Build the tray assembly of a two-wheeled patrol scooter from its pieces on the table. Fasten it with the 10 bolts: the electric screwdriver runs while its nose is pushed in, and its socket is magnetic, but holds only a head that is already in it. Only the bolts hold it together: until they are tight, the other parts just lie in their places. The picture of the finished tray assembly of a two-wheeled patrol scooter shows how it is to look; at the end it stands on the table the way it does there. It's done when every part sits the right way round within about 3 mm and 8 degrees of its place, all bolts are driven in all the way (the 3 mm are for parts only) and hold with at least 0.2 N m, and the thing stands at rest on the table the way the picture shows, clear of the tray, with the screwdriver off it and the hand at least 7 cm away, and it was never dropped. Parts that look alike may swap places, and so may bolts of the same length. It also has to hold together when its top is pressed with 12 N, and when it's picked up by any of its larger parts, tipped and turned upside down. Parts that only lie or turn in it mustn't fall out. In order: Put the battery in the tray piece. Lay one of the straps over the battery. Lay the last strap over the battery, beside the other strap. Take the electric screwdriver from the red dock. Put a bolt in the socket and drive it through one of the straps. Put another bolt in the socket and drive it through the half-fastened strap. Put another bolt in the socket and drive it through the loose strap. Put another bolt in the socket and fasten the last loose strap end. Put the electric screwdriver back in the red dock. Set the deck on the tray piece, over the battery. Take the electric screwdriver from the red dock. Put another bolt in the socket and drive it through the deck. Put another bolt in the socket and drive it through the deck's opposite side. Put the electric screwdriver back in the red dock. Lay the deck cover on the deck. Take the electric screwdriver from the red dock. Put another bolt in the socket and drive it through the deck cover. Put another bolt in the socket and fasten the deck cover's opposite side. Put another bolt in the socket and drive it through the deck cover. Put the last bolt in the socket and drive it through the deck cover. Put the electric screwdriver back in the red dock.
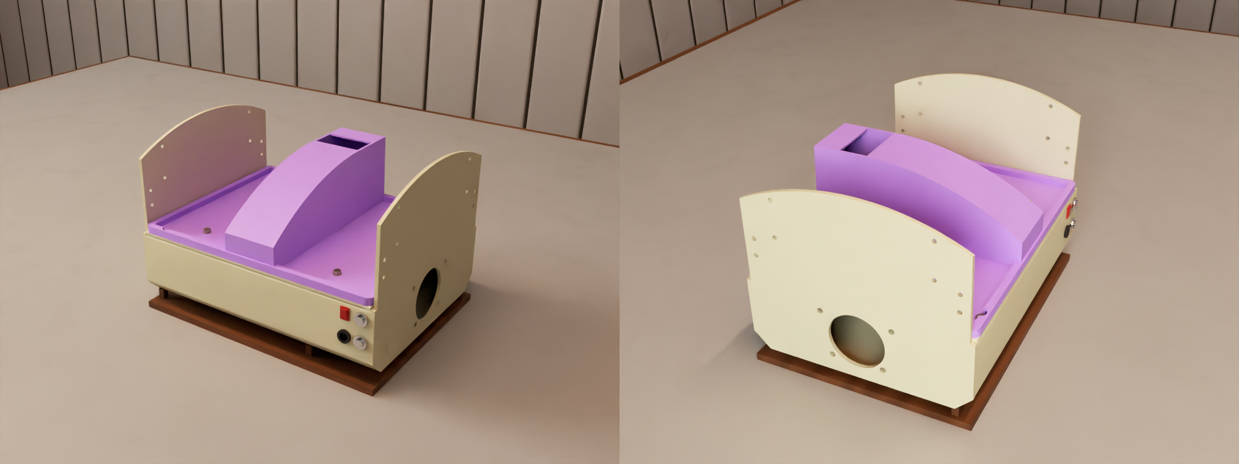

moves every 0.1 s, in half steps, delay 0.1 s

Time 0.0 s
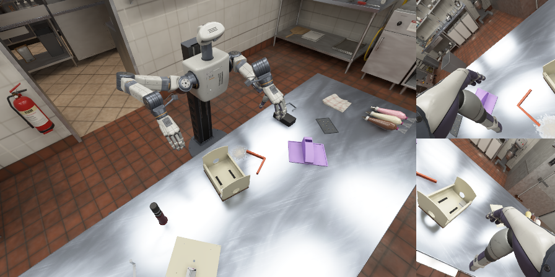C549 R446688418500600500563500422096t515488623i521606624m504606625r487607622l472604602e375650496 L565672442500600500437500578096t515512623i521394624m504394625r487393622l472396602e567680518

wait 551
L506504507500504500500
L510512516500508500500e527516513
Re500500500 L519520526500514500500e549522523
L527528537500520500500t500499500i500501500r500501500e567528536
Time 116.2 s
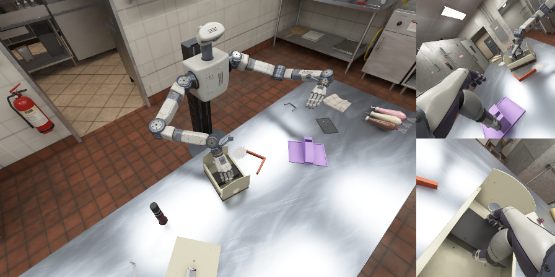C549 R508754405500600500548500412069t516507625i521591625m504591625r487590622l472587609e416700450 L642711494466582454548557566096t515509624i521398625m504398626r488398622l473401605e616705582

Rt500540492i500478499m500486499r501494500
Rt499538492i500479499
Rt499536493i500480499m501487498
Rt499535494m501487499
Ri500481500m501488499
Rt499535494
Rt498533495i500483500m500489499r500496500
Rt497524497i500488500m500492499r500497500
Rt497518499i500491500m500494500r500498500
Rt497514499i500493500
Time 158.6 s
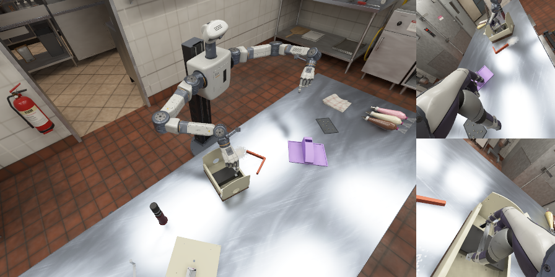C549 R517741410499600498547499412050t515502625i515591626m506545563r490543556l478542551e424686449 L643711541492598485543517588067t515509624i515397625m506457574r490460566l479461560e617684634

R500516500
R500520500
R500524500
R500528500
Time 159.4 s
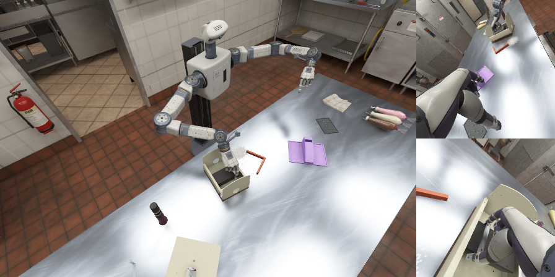C549 R517750410499600498547499412050t515502625i515590626m506545563r490543556l478542551e425689448 L643711541492598485543517588067t515509624i515397625m506457574r490460566l479461560e617684634

R500508500
hold
hold
hold
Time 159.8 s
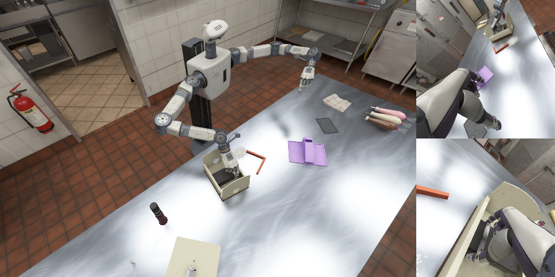C549 R518752410499600498547499412050t515502625i515590626m506545563r490543556l478542551e425689448 L643711541492598485543517588067t515509624i515397625m506457574r490460566l479461560e617684634

hold
Rt501511500
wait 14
R500502500
R501502498
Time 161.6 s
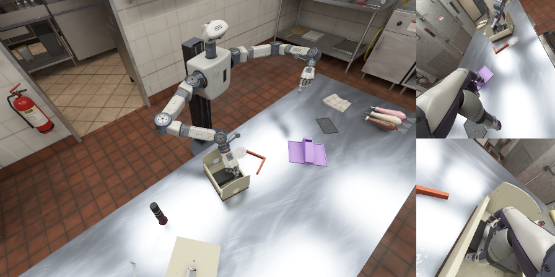C549 R518752410499600498547499412050t515502625i515590626m506545563r490543556l478542551e425689448 L643711541492598485543517588067t515509624i515397625m506457574r490460566l479461560e617684634

R501504498
hold
R500504500
R500504500
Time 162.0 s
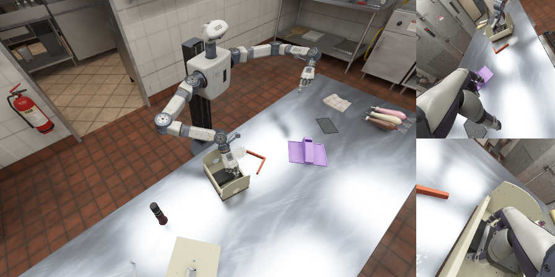C549 R518753410499600498547499412050t515502624i515590626m506545563r490543556l478542551e426689448 L643711541492598485543517588067t515509624i515397625m506457574r490460566l479461560e617684634

hold
hold
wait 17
R502498501
R502494501
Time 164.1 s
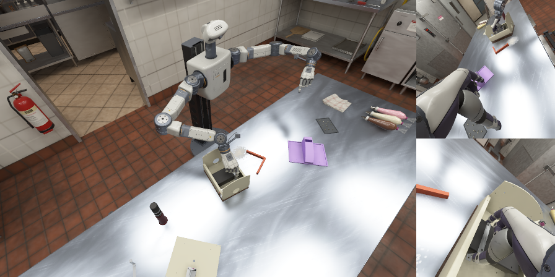C549 R518753410499600498547499412050t515502624i515590626m506545563r490543556l478542551e426689448 L643711541492598485543517588067t515509624i515397625m506457574r490460566l479461560e617684634

R502496501501500498500
hold
hold
R499502497
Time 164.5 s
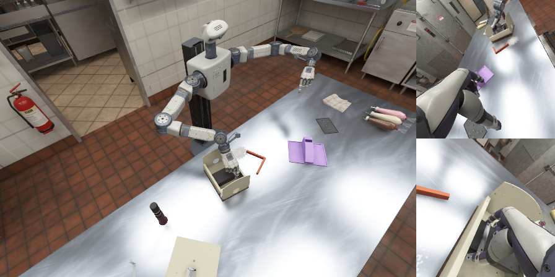C549 R518753410500600499547499412050t515502624i515590626m506545563r490543556l478542551e425689448 L643711541492598485543517588067t515509624i515397625m506457574r490460566l479461560e617684634

hold
R498504499i501490500
hold
R500506500
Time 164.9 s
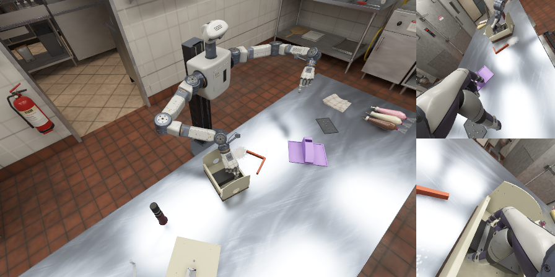C549 R518753410500600498547499412050t515502624i515590626m506545563r490543556l478542551e425689448 L643711541492598485543517588067t515509624i515397625m506457574r490460566l479461560e617684634

Rt500511501
R500504500
hold
hold
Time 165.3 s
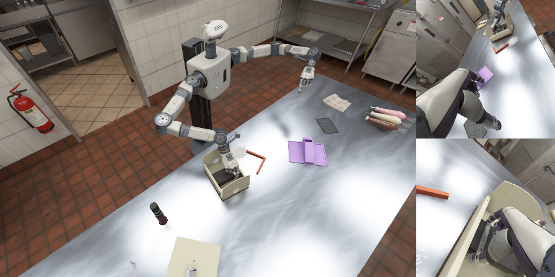C549 R518753410500600498546499411050t515502625i515590625m506545563r490543556l478542551e425689448 L643711541492598485543517588067t515509624i515397625m506457574r490460566l479461560e617684634

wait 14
R500500500
R502496501
R501498498503500495500
R501500498505498489500
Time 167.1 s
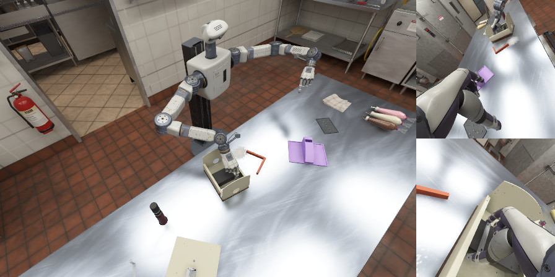C549 R518753410500600499547499411050t515502625i515590625m506545563r490543556l478542551e425689448 L643711541492598485543517588067t515509624i515397625m506457574r490460566l479461560e617684634

R498502499504498486500
R498502499503500488500
R498504499
R501506498501500498500
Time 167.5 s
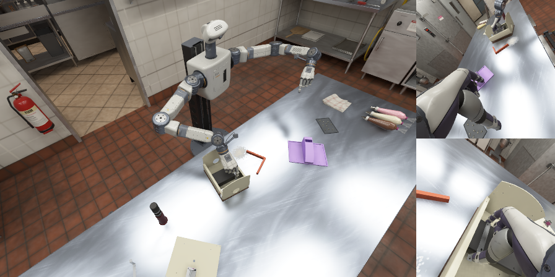C549 R518753410508600502547498412050t515502625i515590625m506545563r490543556l478542551e423689450 L643711541492598485543517588067t515509624i515397625m506457574r490460566l479461560e617684634

R500506500
R500508500
hold
hold
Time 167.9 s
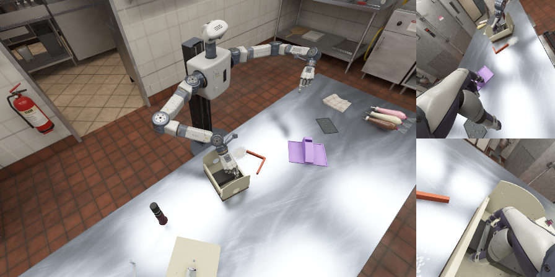C549 R518753410509600502547498412050t515502625i515590625m506545563r490543556l478542551e422689450 L643711541492598485543517588067t515509624i515397625m506457574r490460566l479461560e617684634

hold
hold
Rt501512500
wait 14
R500502500
R500498500500500500500
R500498500502500496500
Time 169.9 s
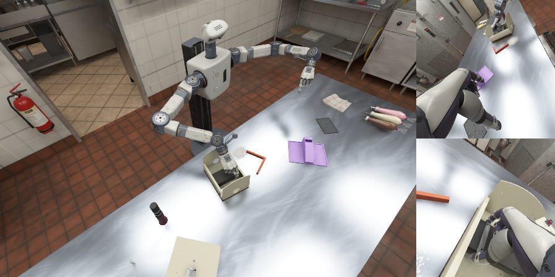C549 R518753410509600502547498412050t515502624i515590625m506545563r490543556l478542551e422689450 L643711541492598485543517588067t515509624i515397625m506457574r490460566l479461560e617684634

R498500499503500495500
R498500499503500495500
R498502499503500495500
R498504499
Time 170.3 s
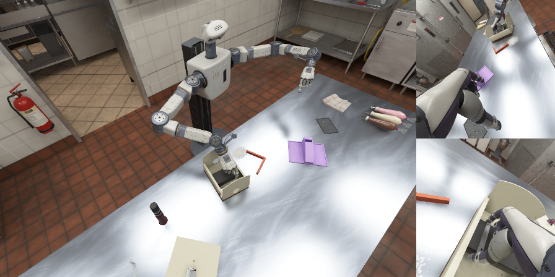C549 R518753410513599504547497412050t515502625i515590625m506545563r490543556l478542551e421688450 L643711541492598485543517588067t515509624i515397625m506457574r490460566l479461560e617684634

R497504501501500498500
R497506501
hold
R500504500t501510501
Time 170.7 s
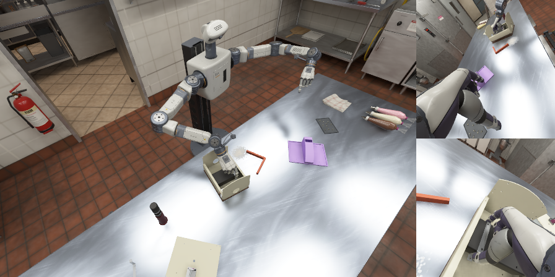C549 R517754410514599504547497412050t515503624i515591625m506545563r490543556l478542551e420688451 L643711541492598485543517588067t515509624i515397625m506457574r490460566l479461560e617684634

Ri500489501
hold
hold
hold
hold
Rt500511500
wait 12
R500502500
R500498500
R500496500499500502500
R502496501498500504500
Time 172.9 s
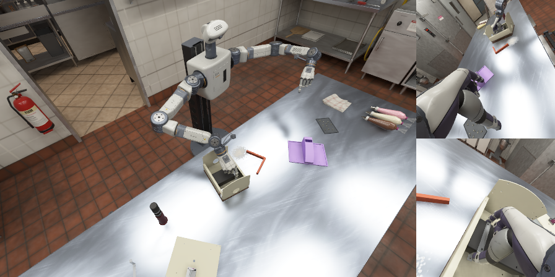C549 R517753410514599504547497412050t515503625i515591626m506545563r490543556l478542551e420688451 L643711541492598485543517588067t515509624i515397625m506457574r490460566l479461560e617684634

R502498501497500505500
R502500501497500507500
hold
R500502500
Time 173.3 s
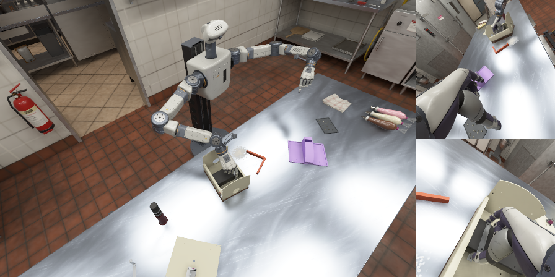C549 R517753410510599503547498412050t515503625i515591626m506545563r490543556l478542551e421689450 L643711541492598485543517588067t515509624i515397625m506457574r490460566l479461560e617684634

R500504500
R500504500t500510500
R501504498
hold
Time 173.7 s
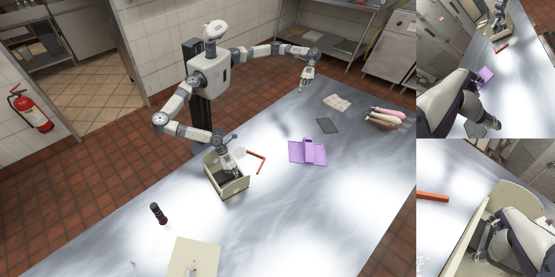C549 R517754410510600502547497412050t515503625i515591626m506545563r490543556l478542551e422689450 L643711541492598485543517588067t515509624i515397625m506457574r490460566l479461560e617684634

R500502500t501511500i501488500
Ri501489500
hold
Rt500511500
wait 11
Rt500510500i500490500
Rt500504500i500495500
Rt500499500i500501500
Rt500497500i500503500
Rt500496500i500504500
Rt500489499i500511499m500499504r500499503l500499503
Rt500490500m500498507r500499505l500499504
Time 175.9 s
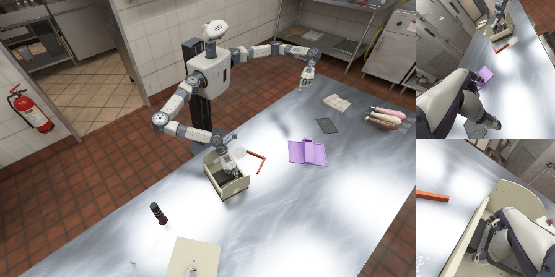C549 R517754410509600502547498412052t515501624i515592626m506545563r490543556l478542551e422689450 L643711541492598485543517588067t515509624i515397625m506457574r490460566l479461560e617684634

Rm500499508r500499505l500499504
Rm500500506r500499505l500499505
R500500500m500501504r500499505
Rm500500503r500498504l501499503
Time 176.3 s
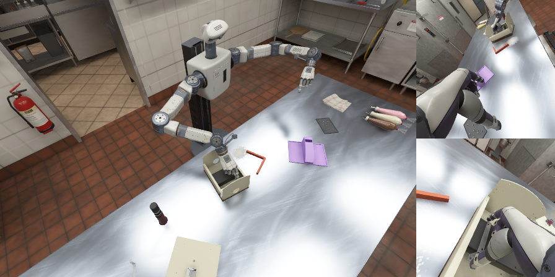C549 R517754409509600502547498412066t515491624i515602625m506543571r490542562l478540556e422689450 L643711541492598485543517588067t515509624i515397625m506457574r490460566l479461560e617684634

Rm500500502l501499502
Rr500499501
hold
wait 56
Re499510502
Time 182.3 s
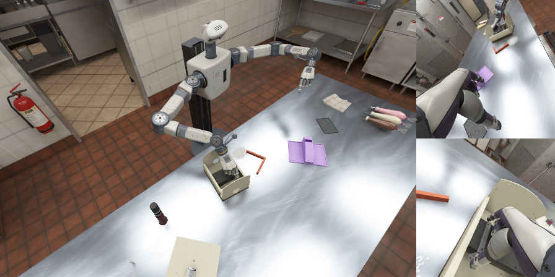C549 R517754409510600502547498412066t515491624i515602625m506543574r490540566l479539559e422689450 L643711541492598485543517588067t515509624i515397625m506457574r490460566l479461560e617684634

Re498518504 Le499492502
Re498522504
Re498522504
Re497524505
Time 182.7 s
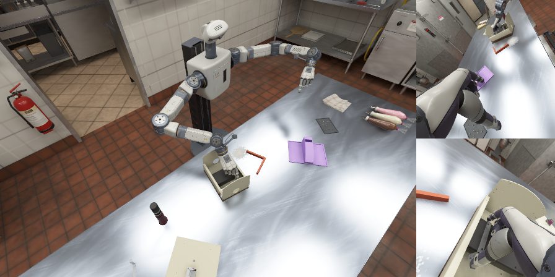C549 R517754409509600502547498412066t515491624i515602625m506543574r490540566l479539559e421692451 L643711541492598485543517588067t515509624i515397625m506457574r490460566l479461560e617683634

Re497524505
Re499526506
Re499530506
Re500532509
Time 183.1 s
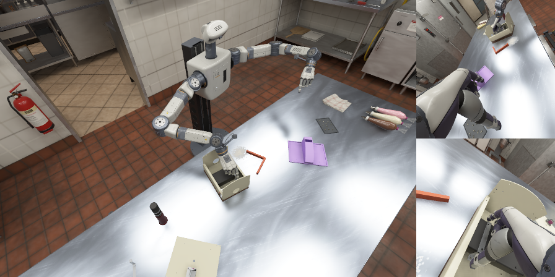C549 R517754410510600502547498412066t515491624i515602625m506543574r490540566l479539559e421697452 L643710541492598485543517588067t515509624i515397625m506457574r490460566l479461560e617684634

Re502536510
Re504540511
Re505548513
Re508554517
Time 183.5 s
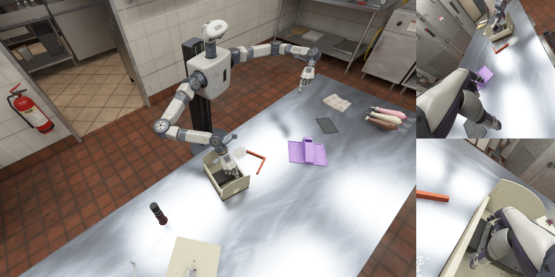C549 R517754410510600502547498412066t515491624i515602625m506543574r490540566l479539559e421705454 L643711541492598485543517588067t515509624i515397625m506457574r490460566l479461560e617683634

Re511560519
Re517564521
Re523568526
Re528572529
